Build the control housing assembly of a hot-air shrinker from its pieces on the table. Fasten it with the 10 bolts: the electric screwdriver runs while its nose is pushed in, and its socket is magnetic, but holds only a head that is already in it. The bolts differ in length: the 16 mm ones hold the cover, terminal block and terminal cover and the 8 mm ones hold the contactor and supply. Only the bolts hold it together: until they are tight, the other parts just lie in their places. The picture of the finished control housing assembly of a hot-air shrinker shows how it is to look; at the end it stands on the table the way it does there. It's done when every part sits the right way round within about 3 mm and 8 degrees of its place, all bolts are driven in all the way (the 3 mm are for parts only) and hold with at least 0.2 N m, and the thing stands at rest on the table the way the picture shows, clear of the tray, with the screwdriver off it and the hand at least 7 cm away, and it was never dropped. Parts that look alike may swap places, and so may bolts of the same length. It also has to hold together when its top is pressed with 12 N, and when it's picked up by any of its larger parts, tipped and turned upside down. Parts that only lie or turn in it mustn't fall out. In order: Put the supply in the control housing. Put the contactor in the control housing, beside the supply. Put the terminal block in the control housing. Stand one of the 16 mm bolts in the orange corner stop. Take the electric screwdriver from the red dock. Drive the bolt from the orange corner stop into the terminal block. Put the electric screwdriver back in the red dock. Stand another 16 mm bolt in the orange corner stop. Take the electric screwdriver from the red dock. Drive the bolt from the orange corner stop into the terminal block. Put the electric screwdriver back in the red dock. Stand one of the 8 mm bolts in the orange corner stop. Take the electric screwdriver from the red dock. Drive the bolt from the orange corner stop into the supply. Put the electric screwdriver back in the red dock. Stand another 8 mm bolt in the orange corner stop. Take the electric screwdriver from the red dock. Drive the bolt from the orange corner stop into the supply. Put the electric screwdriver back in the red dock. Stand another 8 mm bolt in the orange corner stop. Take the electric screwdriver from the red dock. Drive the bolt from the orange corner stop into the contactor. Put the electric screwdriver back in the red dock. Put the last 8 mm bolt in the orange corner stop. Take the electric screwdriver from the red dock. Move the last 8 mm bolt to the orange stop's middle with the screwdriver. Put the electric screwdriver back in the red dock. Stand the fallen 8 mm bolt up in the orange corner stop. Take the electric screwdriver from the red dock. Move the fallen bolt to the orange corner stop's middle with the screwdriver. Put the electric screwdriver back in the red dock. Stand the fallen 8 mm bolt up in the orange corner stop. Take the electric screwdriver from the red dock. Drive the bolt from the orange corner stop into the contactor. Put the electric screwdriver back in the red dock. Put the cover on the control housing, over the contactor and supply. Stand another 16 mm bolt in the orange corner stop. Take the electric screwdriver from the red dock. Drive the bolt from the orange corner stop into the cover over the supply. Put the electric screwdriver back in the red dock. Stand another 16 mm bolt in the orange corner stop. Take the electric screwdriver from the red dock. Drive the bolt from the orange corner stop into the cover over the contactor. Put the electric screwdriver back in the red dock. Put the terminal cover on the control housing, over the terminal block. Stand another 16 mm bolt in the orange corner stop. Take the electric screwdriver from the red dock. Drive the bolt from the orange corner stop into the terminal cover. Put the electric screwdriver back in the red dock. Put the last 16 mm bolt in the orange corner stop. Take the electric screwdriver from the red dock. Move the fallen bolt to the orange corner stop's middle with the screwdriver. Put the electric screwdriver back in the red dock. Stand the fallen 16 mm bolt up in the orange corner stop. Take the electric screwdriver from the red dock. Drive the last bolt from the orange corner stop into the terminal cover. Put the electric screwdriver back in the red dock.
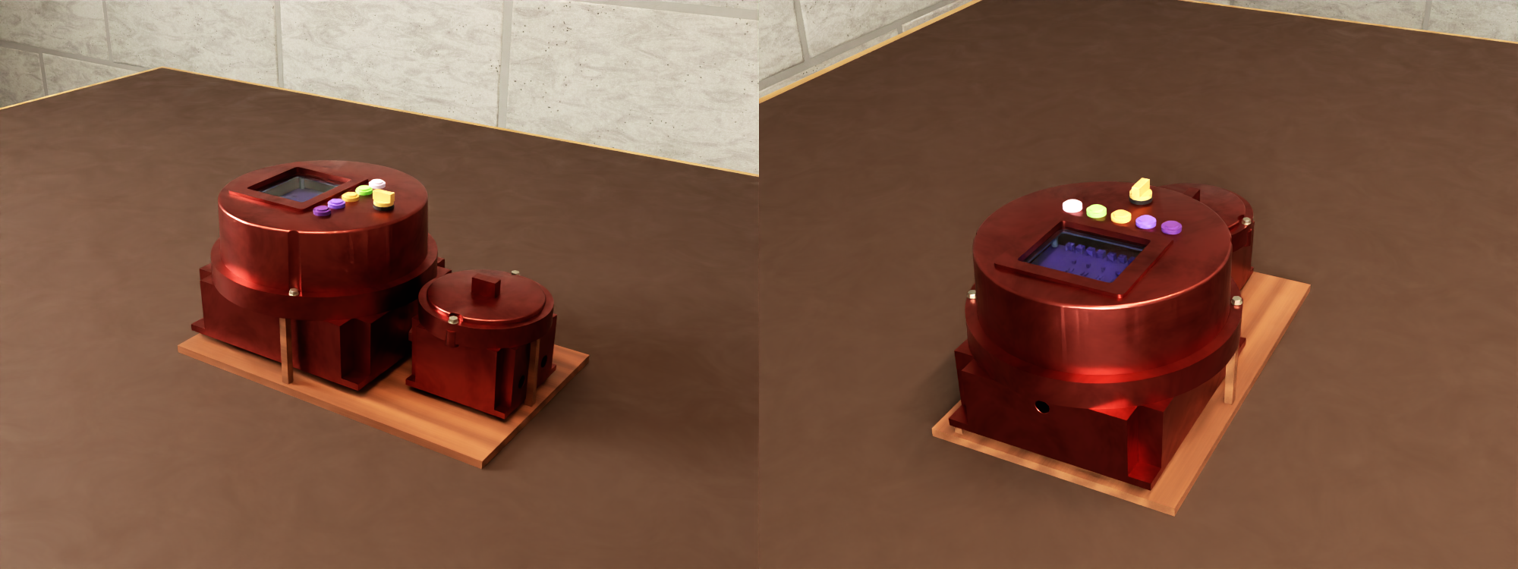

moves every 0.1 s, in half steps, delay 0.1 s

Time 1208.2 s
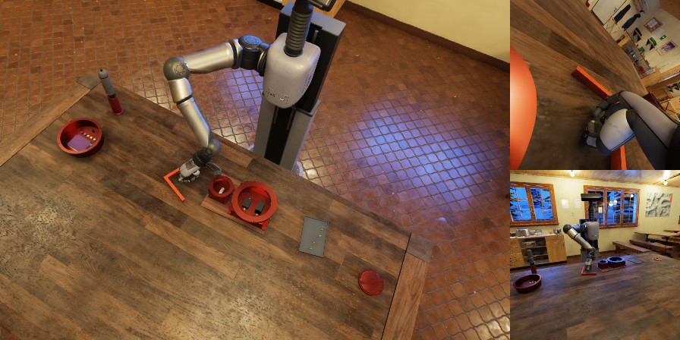C558 R463791410497600499407497465005t515527591i515552592m505536562r492534555e454697464

R501504502
R503504501
R503504501
R503504501
